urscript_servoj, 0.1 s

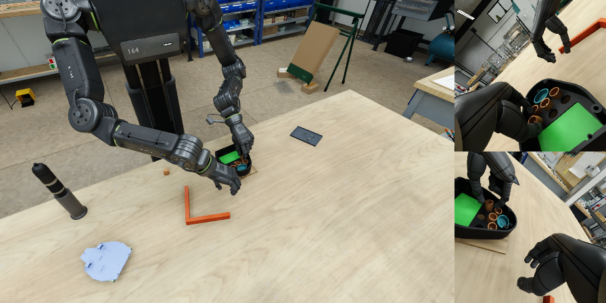R joints 47 10 -59 64 59 -53 -27, 562 40 44, 0 0 -100, 43 90 0, 24, tips 12 21 105, 18 58 105, 3 58 105, -11 58 103, -23 59 92. L joints 1 28 -32 115 -9 -64 45, 464 161 39, 18 2 -98, -98 -3 -18, 9, tips 13 -25 105, 13 -55 105, 5 -37 56, -8 -35 50, -18 -34 45. Torso joints 753. Base. Camera 943 -160 617, -63 34 -70, 49 87 -1
servoj([0.8178, 0.1705, -1.0246, 1.1196, 1.0274, -0.9319, -0.4690]) # right
rq_move(178) # right
set_thumb([0.012, 0.021, 0.105]) # right
set_index([0.018, 0.058, 0.105]) # right
set_middle([0.003, 0.058, 0.105]) # right
set_ring([-0.011, 0.058, 0.103]) # right
set_little([-0.023, 0.059, 0.092]) # right
servoj([0.0154, 0.4859, -0.5505, 2.0057, -0.1515, -1.1156, 0.7903]) # left
rq_move(227) # left
set_thumb([0.013, -0.025, 0.105]) # left
set_index([0.013, -0.055, 0.105]) # left
set_middle([0.005, -0.037, 0.056]) # left
set_ring([-0.008, -0.035, 0.050]) # left
set_little([-0.018, -0.034, 0.045]) # left
set_torso([0.753])
set_base([0.000, 0.000, 0.0000])

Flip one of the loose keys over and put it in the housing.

servoj([0.8180, 0.1722, -1.0247, 1.1242, 1.0261, -0.9337, -0.4660]) # right
servoj([0.0188, 0.4973, -0.5513, 2.0527, -0.1596, -1.1504, 0.8026]) # left
rq_move(224) # left
set_thumb([0.013, -0.024, 0.105]) # left
set_index([0.013, -0.056, 0.106]) # left
set_middle([0.005, -0.037, 0.058]) # left
set_ring([-0.008, -0.035, 0.052]) # left
set_little([-0.018, -0.034, 0.046]) # left
